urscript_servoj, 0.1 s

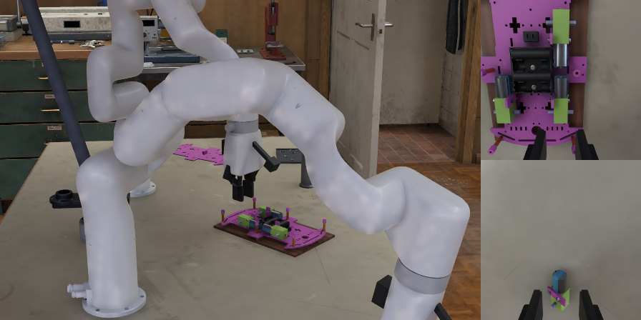R joints -27 44 -19 78 14 73 -2, 517 -708 89, -14 15 -98, -72 -69 0, 36. L joints 47 2 1 136 0 41 1, 348 13 109, 1 -1 -100, -73 -68 0, 28. Camera 208 -1636 709, 8 95 -30, 100 -8 0
servoj([-0.4710, 0.7594, -0.3282, 1.3590, 0.2493, 1.2775, -0.0341]) # right
rq_move(153) # right
servoj([0.8160, 0.0394, 0.0175, 2.3718, 0.0010, 0.7210, 0.0090]) # left
rq_move(174) # left

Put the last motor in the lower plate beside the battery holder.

servoj([-0.4672, 0.7580, -0.3273, 1.3841, 0.2510, 1.2544, -0.0350]) # right
